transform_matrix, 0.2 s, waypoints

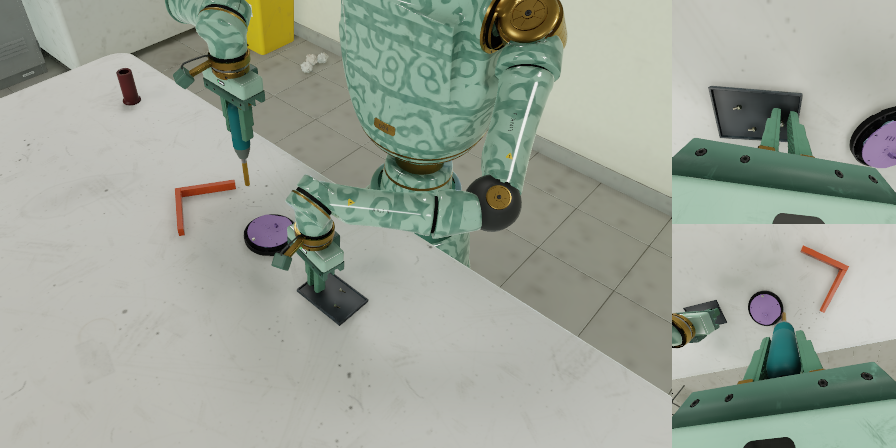R 479 -82 1002, 0 0 -100, 0 -100 0, 33. L 509 141 778, -1 0 -100, -15 -99 1, 11. Camera 989 649 1630, -51 -49 -71, -69 72 0
right matrix: 1.000 0.001 -0.003 0.479 0.001 -1.000 0.003 -0.082 -0.003 -0.003 -1.000 1.002; gripper: 0.033
left matrix: 0.988 -0.152 -0.005 0.509 -0.153 -0.988 -0.005 0.141 -0.004 0.005 -1.000 0.778; gripper: 0.011

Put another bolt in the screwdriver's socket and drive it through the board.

right matrix: 1.000 0.000 -0.003 0.478 0.000 -1.000 0.004 -0.082 -0.003 -0.004 -1.000 1.003; gripper: 0.023
left matrix: 0.988 -0.152 -0.005 0.508 -0.152 -0.988 -0.004 0.141 -0.004 0.005 -1.000 0.775; gripper: 0.014
